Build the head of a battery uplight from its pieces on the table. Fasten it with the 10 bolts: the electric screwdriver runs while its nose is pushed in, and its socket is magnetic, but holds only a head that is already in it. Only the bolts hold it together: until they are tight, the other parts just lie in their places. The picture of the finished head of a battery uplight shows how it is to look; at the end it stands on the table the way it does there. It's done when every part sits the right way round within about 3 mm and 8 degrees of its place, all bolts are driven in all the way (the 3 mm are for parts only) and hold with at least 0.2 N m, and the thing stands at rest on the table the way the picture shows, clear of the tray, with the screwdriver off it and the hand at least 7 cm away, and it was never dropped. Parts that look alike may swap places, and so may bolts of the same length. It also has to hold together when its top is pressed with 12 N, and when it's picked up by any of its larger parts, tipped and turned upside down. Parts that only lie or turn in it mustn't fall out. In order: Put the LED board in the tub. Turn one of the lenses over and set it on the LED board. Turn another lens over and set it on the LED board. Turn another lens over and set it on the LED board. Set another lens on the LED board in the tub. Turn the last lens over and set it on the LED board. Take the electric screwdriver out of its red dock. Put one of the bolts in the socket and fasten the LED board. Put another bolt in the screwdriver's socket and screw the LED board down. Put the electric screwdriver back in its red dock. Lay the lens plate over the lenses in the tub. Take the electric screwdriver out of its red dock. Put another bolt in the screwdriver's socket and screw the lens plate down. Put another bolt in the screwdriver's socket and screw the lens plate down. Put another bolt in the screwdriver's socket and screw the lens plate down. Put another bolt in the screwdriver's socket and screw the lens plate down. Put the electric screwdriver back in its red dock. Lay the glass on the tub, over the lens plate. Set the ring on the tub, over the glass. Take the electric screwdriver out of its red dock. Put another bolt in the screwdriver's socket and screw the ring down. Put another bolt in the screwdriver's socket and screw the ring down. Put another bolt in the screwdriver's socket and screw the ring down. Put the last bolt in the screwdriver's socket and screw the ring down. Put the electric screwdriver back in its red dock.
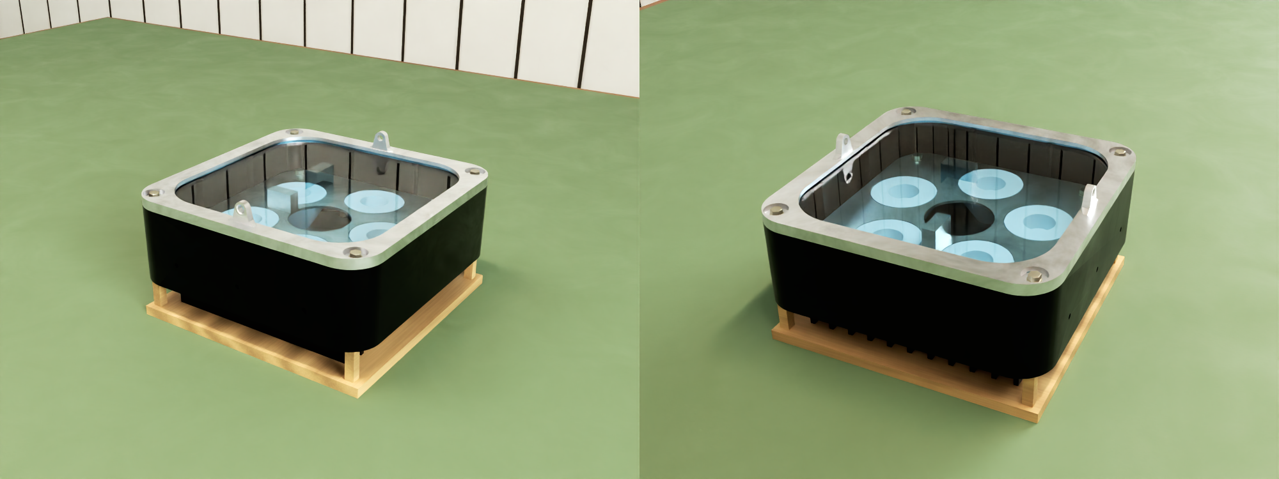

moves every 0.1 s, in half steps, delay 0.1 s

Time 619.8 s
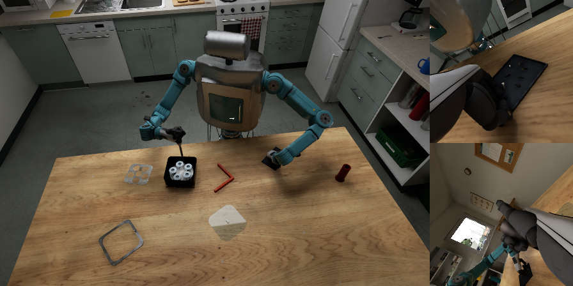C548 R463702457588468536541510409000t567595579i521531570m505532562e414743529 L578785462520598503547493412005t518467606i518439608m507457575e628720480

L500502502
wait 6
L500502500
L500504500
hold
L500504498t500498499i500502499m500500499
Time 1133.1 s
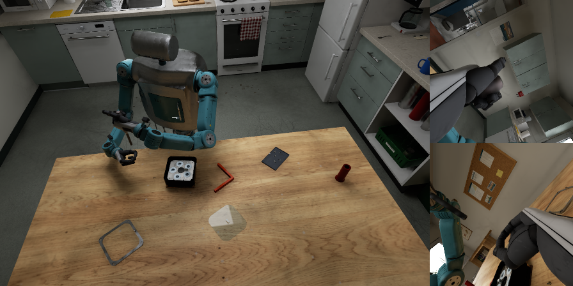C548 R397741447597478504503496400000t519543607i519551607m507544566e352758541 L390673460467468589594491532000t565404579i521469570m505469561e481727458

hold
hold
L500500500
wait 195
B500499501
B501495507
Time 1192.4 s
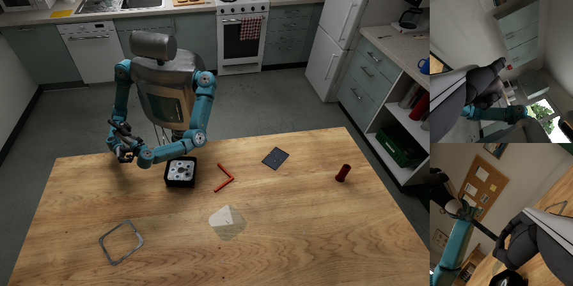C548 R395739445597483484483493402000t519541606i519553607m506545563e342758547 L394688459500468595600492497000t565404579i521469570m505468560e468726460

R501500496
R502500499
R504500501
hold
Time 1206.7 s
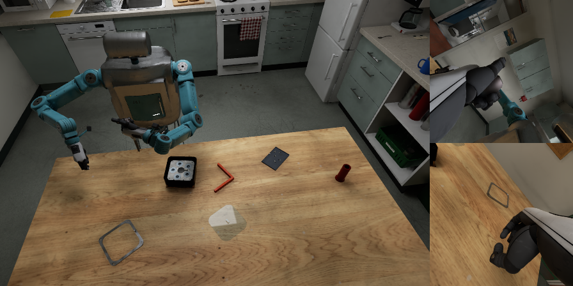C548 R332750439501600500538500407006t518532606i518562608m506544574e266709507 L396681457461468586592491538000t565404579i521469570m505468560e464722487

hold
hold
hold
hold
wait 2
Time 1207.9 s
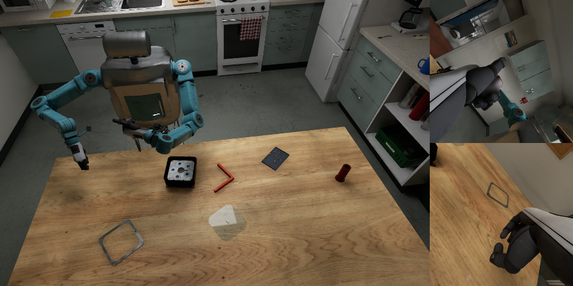C548 R331750439501600500538500407006t518532606i518562608m506544574e266709507 L398681457458467585591491542000t565404579i521469570m505468560e466724488

L581542506500452500500
L589544506500450500500
L591544507500448500500
L591544509498448500500
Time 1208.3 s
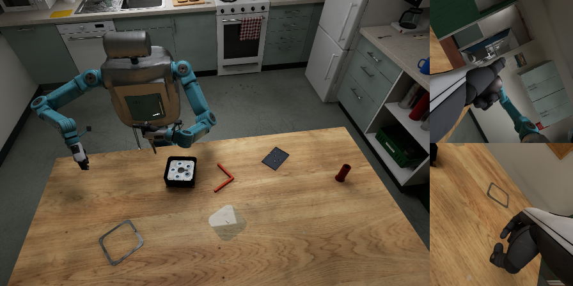C548 R331750439501600500538500407006t518532606i518562608m506544574e266709507 L413690457433467567572492569000t565404579i521469569m505468560e484736504

L590544511498448500500e566526614
L588544512500448500500
L583542513500450500500
L576544511500452500500
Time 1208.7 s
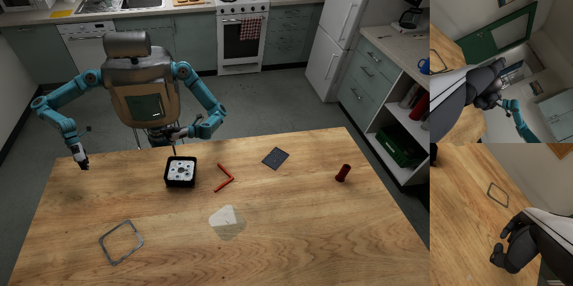C548 R331750439501600500538500407006t518532606i518562608m506544574e266709507 L432700458412468534539492592000t565404579i521469569m505468560e498742529

L563546510500458500500
L548548506500470502500
L526550503500484502500
L508550500500494500500
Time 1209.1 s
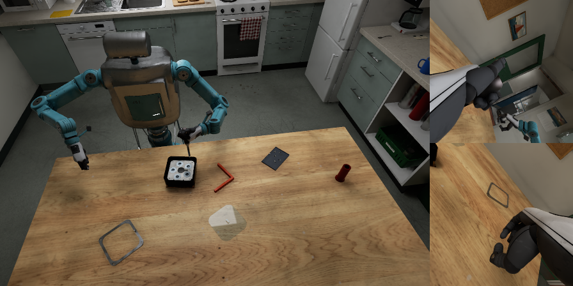C548 R331750439501600500538500407006t518532606i518562608m506544574e266709507 L446710459406468506509492599000t565404579i521469569m505468560e500746549

L500542498
L498528500
L498516500
hold
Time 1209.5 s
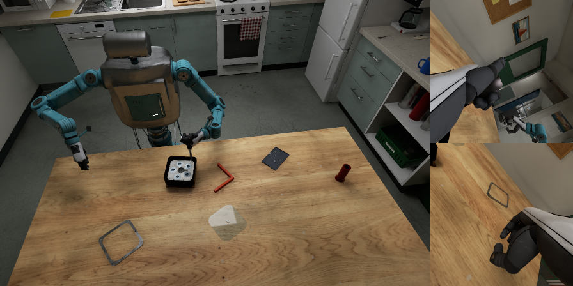C548 R331750439501600500538500407006t518532606i518562608m506544574e266709507 L447719458406467503506492599000t565404579i521469569m505468560e496749552

hold
hold
hold
hold
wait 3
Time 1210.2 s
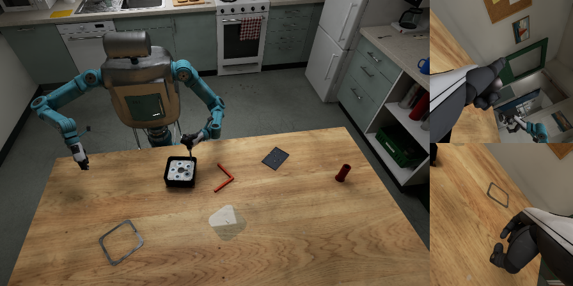C548 R331750439501600500538500407006t518532606i518562608m506544574e266710507 L447720458406467503506492599000t565404579i521469569m505468560e495750552

hold
hold
hold
hold
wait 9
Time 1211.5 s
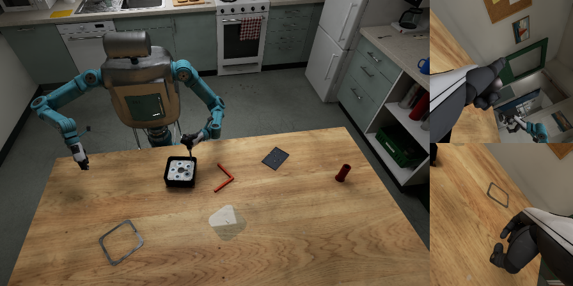C548 R331750439501600500538500407006t518532606i518562608m506544574e266710507 L447720458406467503506492599000t565404579i521469569m505468560e495750552

hold
hold
hold
hold
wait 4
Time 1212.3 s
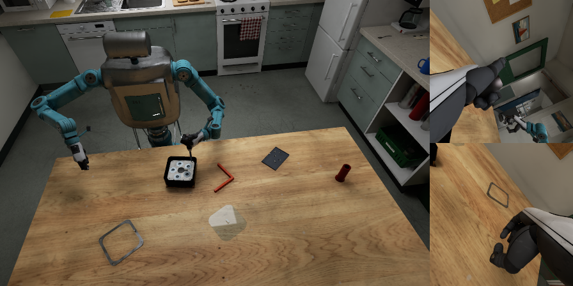C548 R331750439501600500538500407006t518532606i518562608m506544574e266710507 L447720458406467503506492599000t565404579i521469569m505468560e495750552

hold
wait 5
L502500500
L504502501
L504504501
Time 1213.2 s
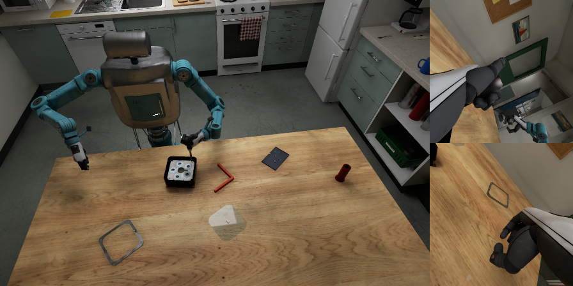C548 R331750439501600500538500407006t518532606i518562608m506544574e266710507 L447720458406467503506492599000t565404579i521469569m505468560e495750552

L504504501
L504504501
L502504500
hold
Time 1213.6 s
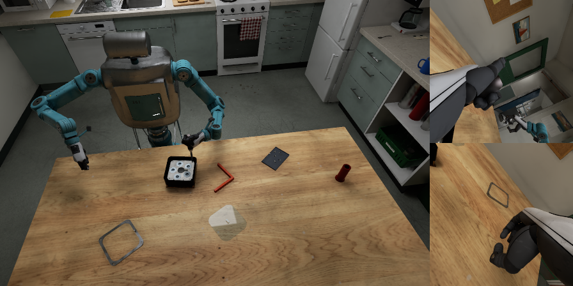C548 R331750439501600500538500407006t518532606i518562608m506544574e266710507 L448721459406467503506492599000t565404579i521469569m505468560e495750552

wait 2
L502500500
L501500502
hold
L498502501
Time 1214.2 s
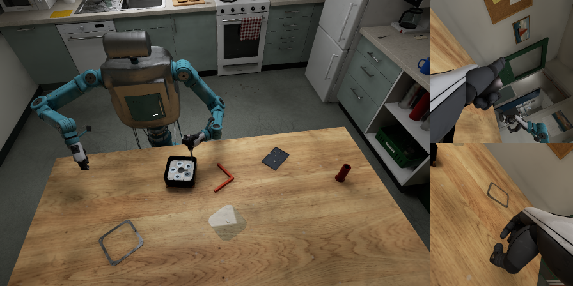C548 R331750439501600500538500407006t518532606i518562608m506544574e266710507 L448721459405468503506492599000t565404579i521469569m505468560e495750552

L498500500
L499500498
hold
L500502500
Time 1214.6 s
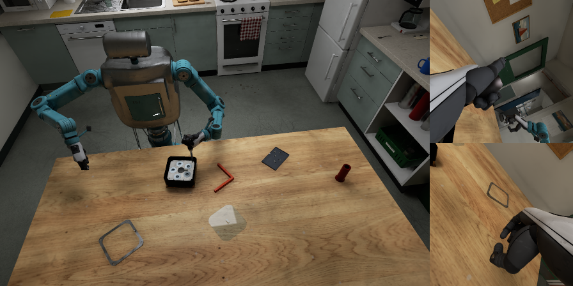C548 R331750439501600500538500407006t518532606i518562608m506544574e266710507 L448721459405468503506492599000t565405579i521469569m505468560e495750552

hold
L502504500
hold
hold
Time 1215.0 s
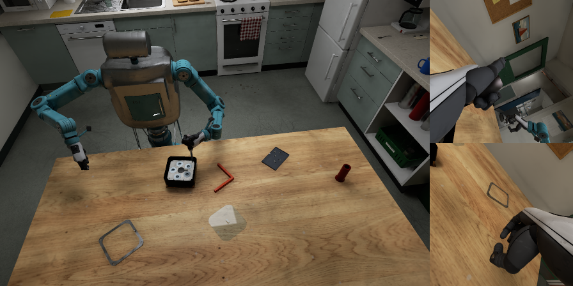C548 R331750439501600500538500407006t518532606i518562608m506544574e266709507 L448721459405468503506492599000t566405579i521469569m505468560e495750552

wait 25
L500502500
L500500500
L502496500
L502494500
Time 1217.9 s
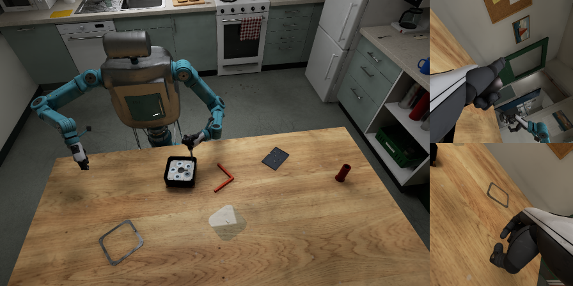C548 R331750439501600500538500407006t518532606i518562608m506544574e266710507 L448721459405468503506492599000t566405579i521469569m505468560e495750552

L500492500
L497494497
hold
hold
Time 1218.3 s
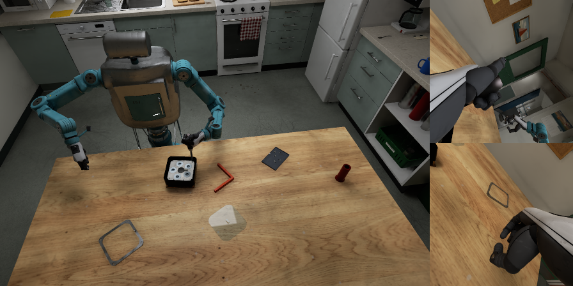C548 R331750439501600500538500407006t518532606i518562608m506544574e266710507 L448720458405468503506492599000t566405579i521469569m505468560e496750552

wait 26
L500500500
L498502500
L498504500
L500504500
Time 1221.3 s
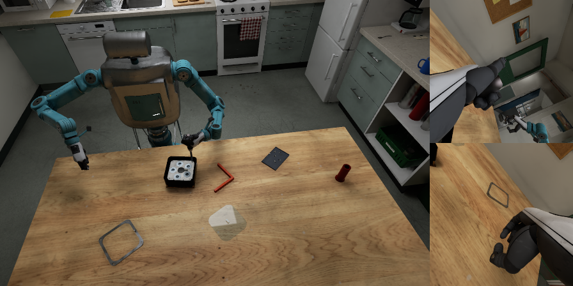C548 R331750439501600500538500407006t518532606i518562608m506544574e266710507 L448720458406467503506492599000t565405579i521469569m505468560e495750552

hold
L498500500
hold
hold
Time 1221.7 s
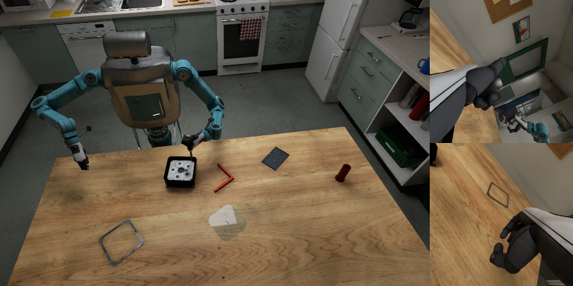C548 R331750439501600500538500407006t518532606i518562608m506544574e266710507 L448721458406467503506492599000t565405579i521469569m505468560e495750552

L502498500
L504500501
L501500502
L498500501
hold
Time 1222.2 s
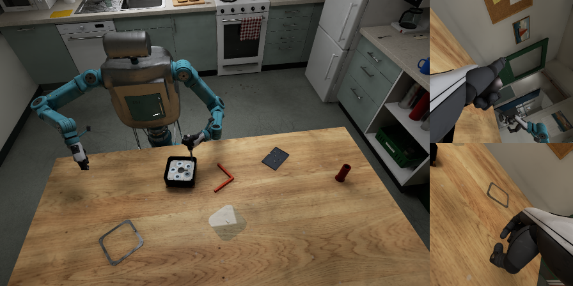C548 R331750439501600500538500407006t518532606i518562608m506544574e266710507 L448721458406467503506492599000t565405579i521469569m505468560e495750552

hold
L500500500
L500502500
L500502500
hold
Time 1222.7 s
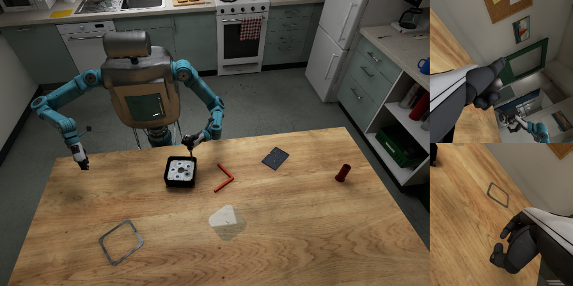C548 R331750439501600500538500407006t518532606i518562608m506544574e266710507 L448721458406467503506492599000t565405579i521469569m505468560e495750552

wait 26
L500500500
L500502502
L500502502
L500502500
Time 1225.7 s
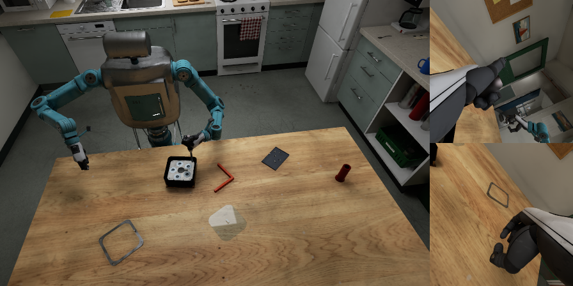C548 R331750439501600500538500407006t518532606i518562608m506544574e266710507 L448722459406467503506492599000t566405579i521469569m505468560e495750552

L500502500
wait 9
L500502500
hold
hold
hold
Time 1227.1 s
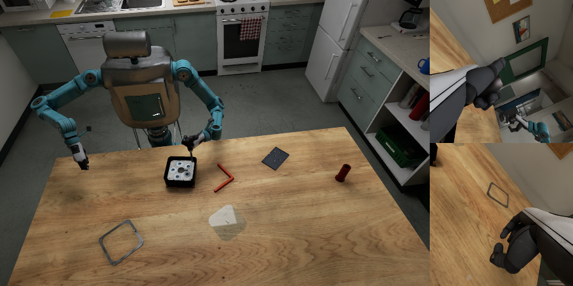C548 R331750439501600500538500407006t518532606i518562608m506544574e266709507 L448722459405468503506492599000t566405579i521469569m505468560e494750552

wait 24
L500500500
L502498500
L500496500
L498494500
hold
hold
L500500502
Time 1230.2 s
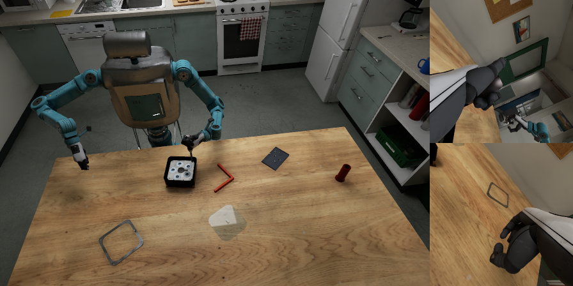C548 R331750439501600500538500407006t518532606i518562608m506544574e266710507 L448722459406467503506492599000t566405579i521469569m505468560e495750552

hold
L498500500
hold
L500500500
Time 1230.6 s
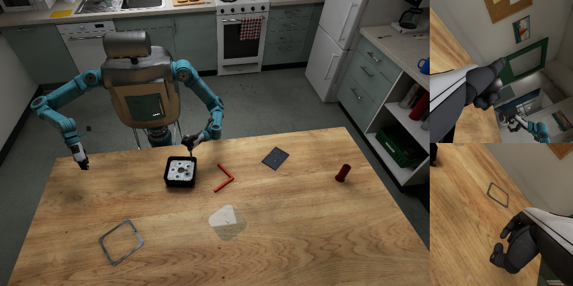C548 R331750439501600500538500407006t518532606i518562608m506544574e266709507 L448722459406467503506492599000t565405579i521469569m505468560e494750552

L502500500
hold
L501500502
L500500502
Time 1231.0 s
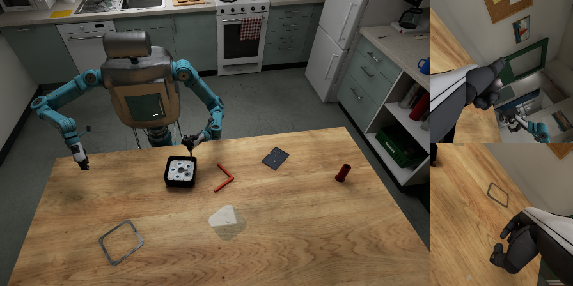C548 R331750439501600500538500407006t518532606i518562608m506544574e266709507 L448722459406467503506492599000t565405579i521469569m505468560e494750552

L498500500
hold
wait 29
L498500500
hold
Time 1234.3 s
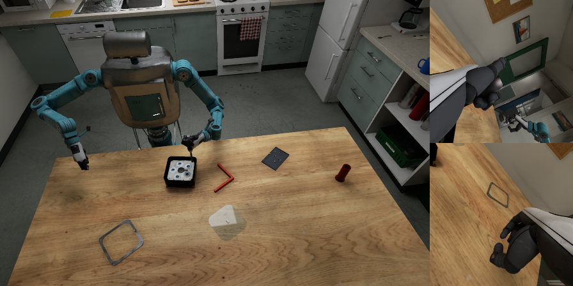C548 R331750439501600500538500407006t518532606i518562608m506544574e266710507 L448722459406467503506492599000t565405579i521469569m505468560e494750552

L500500500
hold
L500500500
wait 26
L500500500
hold
L500502500
hold
hold
hold
hold
hold
hold
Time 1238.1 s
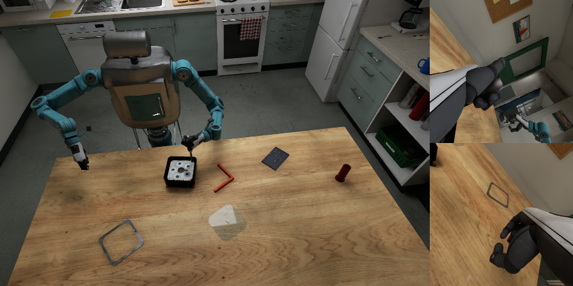C548 R331750439501600500538500407006t518532606i518562608m506544574e266710507 L448722459405468503506492599000t566405579i521469569m505468560e494750552

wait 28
L500504500
L500506500
L500508500
L500508500
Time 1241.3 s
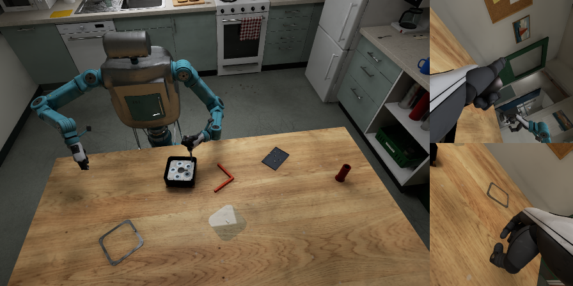C548 R331750439501600500538500407006t518532606i518562608m506544574e266709507 L448723459405468503506492599000t566405579i521469569m505468560e494750552

L500508500
L500508500
hold
hold
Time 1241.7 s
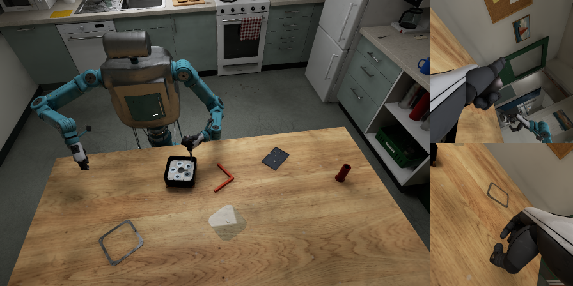C548 R331750439501600500538500407006t518532606i518562608m506544574e266709507 L447723459405469503506492599000t566405579i521469569m505468560e494751552

L500508498
hold
hold
hold
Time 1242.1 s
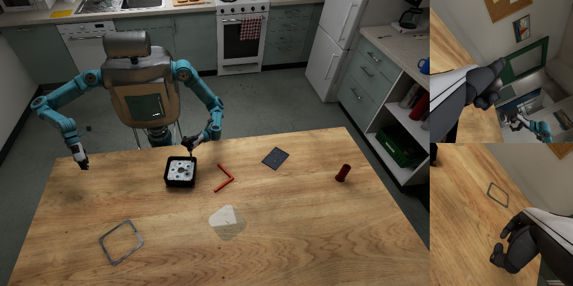C548 R331750439501600500538500407006t518532606i518562608m506544574e266710507 L447724459405469503506492599000t566405579i521469569m505468560e494751552

L500506500
hold
L502504500
hold
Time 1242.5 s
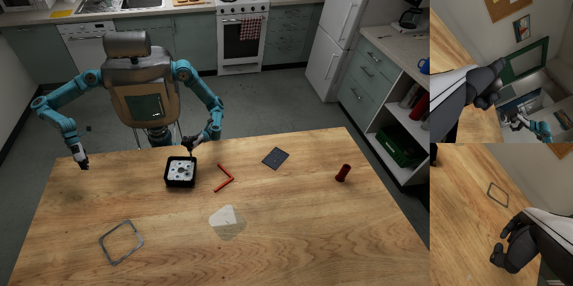C548 R331750439501600500538500407006t518532606i518562608m506544574e266710507 L447724459405469503506492599000t566405579i521469569m505468560e494751552

L500506500
hold
L500506498
L502506499
